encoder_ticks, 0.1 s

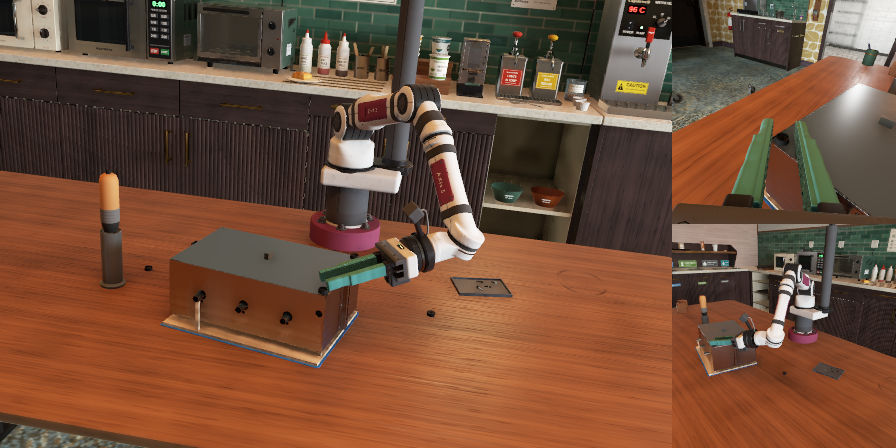R joints -31 66 74 -111 97 -71, 538 49 901, 49 -85 -21, -86 -50 0, 22. Camera 1500 181 1355, -93 -13 -35, -16 98 8
1693,2795,2889,786,3155,1235,22

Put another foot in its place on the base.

1672,2692,2955,907,3077,1206,25
